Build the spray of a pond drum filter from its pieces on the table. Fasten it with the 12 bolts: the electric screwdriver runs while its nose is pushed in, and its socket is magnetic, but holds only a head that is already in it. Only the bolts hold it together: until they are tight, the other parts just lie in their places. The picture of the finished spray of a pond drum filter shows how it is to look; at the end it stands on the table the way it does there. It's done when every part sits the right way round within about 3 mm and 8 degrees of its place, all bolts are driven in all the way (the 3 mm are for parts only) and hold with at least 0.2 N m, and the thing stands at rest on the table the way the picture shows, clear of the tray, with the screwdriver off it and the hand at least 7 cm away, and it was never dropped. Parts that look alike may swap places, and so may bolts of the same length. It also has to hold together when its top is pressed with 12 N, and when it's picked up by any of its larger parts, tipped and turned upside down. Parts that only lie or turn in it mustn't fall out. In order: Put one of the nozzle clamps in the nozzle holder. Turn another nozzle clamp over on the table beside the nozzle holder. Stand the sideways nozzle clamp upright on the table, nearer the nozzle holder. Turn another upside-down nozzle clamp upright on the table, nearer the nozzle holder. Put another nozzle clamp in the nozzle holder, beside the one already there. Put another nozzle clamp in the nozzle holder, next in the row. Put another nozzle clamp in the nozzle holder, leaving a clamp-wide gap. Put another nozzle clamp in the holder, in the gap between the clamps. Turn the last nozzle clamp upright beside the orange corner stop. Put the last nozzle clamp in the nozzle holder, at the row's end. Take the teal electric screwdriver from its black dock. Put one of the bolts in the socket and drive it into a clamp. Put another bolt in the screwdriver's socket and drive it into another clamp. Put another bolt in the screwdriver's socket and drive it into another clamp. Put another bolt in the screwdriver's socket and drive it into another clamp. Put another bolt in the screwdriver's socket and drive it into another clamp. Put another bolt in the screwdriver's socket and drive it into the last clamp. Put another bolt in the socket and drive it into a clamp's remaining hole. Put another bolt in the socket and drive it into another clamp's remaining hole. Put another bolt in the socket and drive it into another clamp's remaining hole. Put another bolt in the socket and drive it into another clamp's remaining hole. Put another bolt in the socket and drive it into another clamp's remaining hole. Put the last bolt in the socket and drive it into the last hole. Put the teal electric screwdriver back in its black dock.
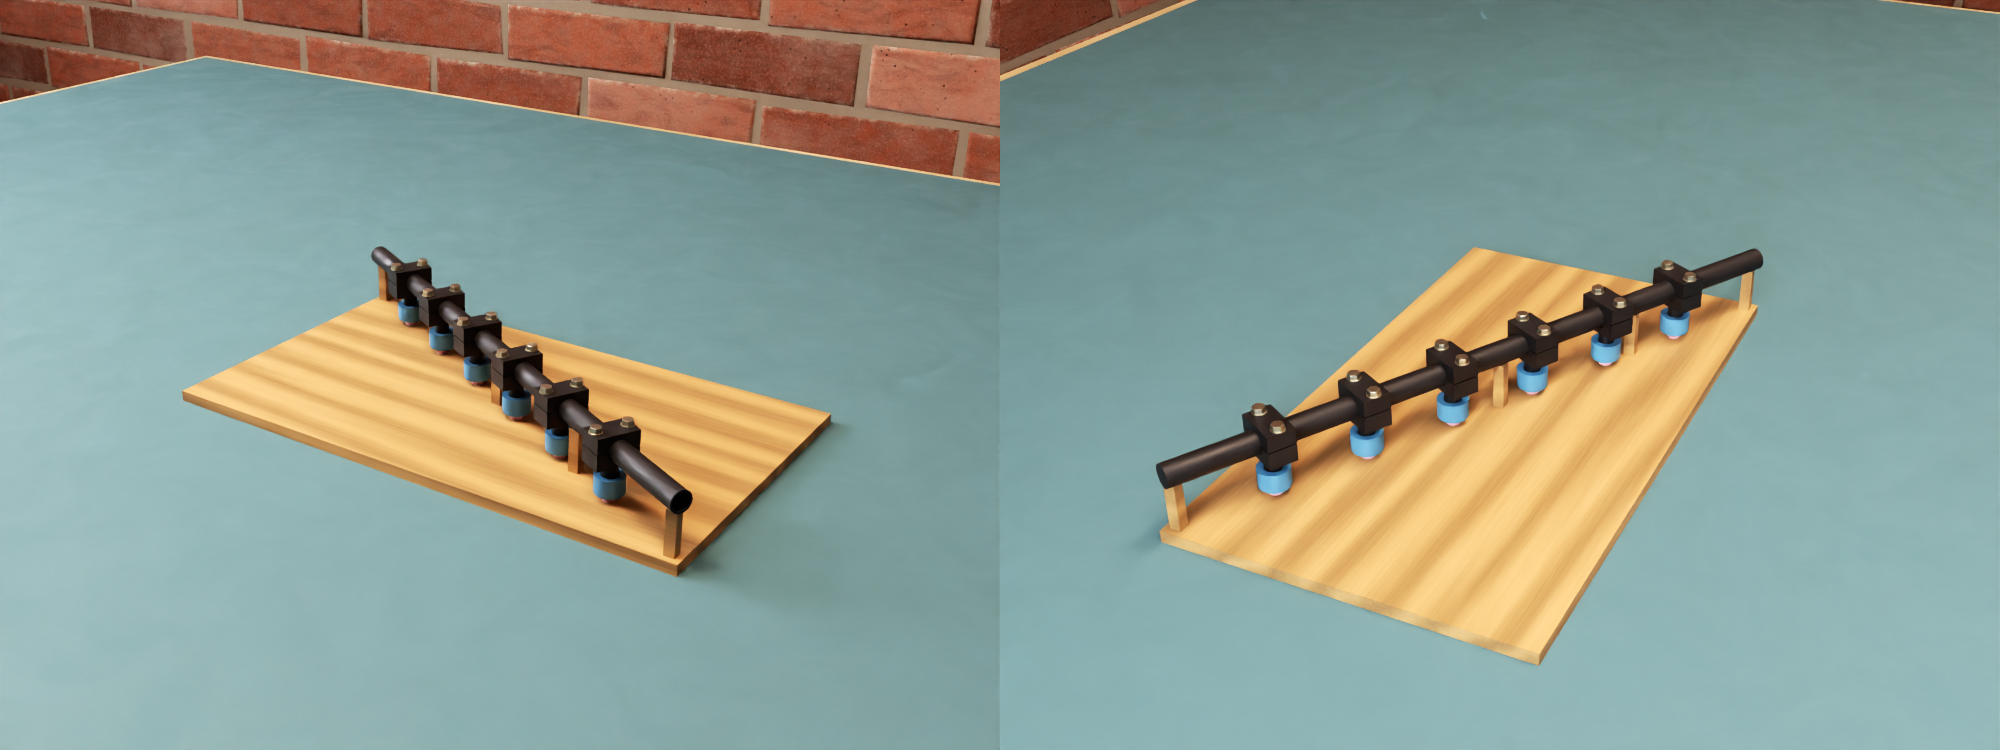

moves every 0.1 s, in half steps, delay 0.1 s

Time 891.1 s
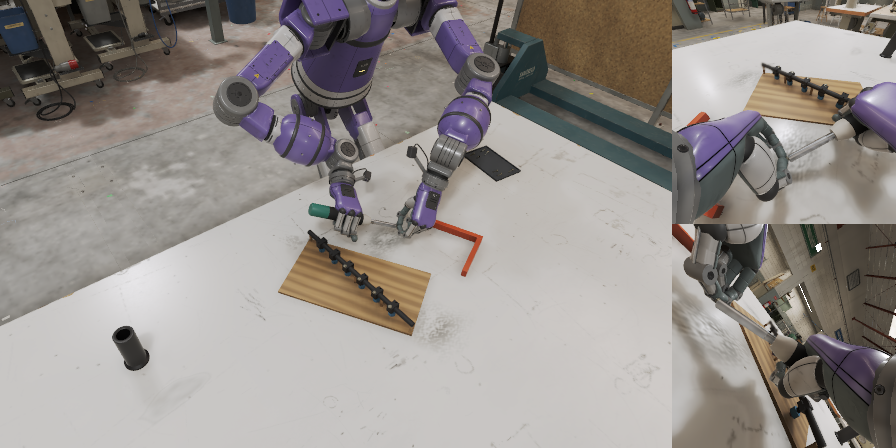C544 R507698448478582447532454417000t535564603i520537568m505536568r490534562e443634498 L541699460449584519495475597000t517459606i519447607m506455563r490457556e596639542

L491496499
Lt502495498
hold
L492496500
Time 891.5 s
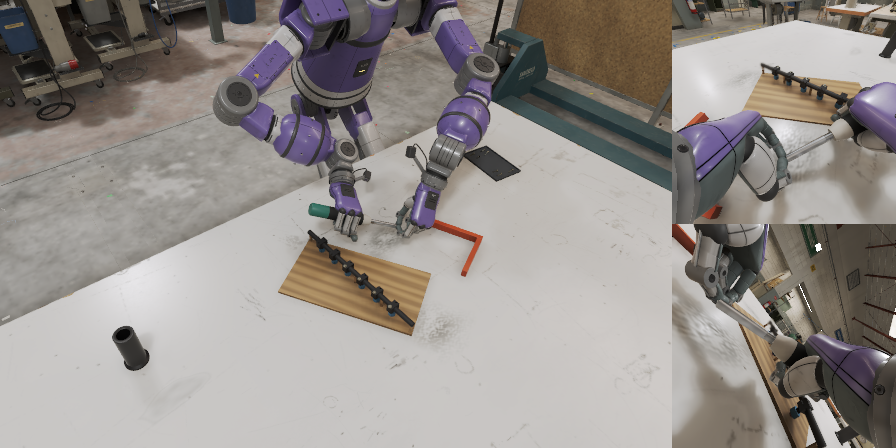C544 R507698448478582447532454417000t535564603i520537569m506536568r491534562e443633498 L541699460449584519495475597000t517459606i519447607m506455563r490457556e595639542

L496498501t502496499i501506496
Rr499510492 L502502501501500498500t502498499i501504497
L506502500501500496500m500500501
R504500501 L506502500500500494500r500500501
